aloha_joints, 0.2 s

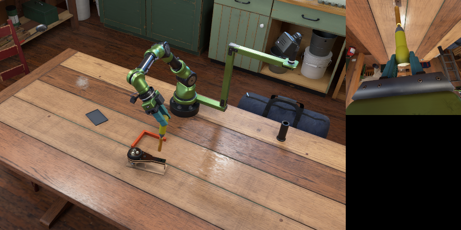R joints 20 35 41 58 -24 112 -125, 466 137 324, -12 56 -82, -97 -24 -3, 34. Camera 1486 705 1348, -67 -35 -65, -49 87 3
[0.344, 0.614, 0.711, 1.011, -0.416, 1.954, -2.184, 0.36]

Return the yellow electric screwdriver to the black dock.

[0.243, 0.599, 0.728, 1.007, -0.447, 1.961, -2.154, 0.26]
